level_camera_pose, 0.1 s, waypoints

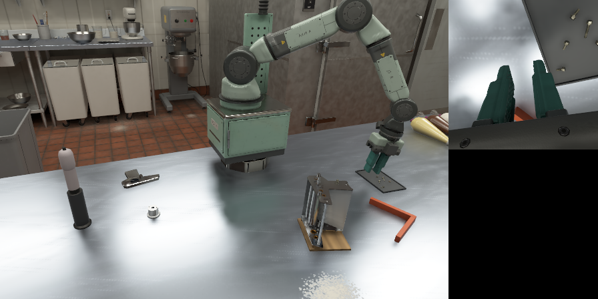R 518 512 904, -19 98 1, 98 19 7, 24. Camera 579, 1 44 90, 100 -1 0
R629628476481598501598519507024

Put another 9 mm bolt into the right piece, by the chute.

R636631479489599502599511493024
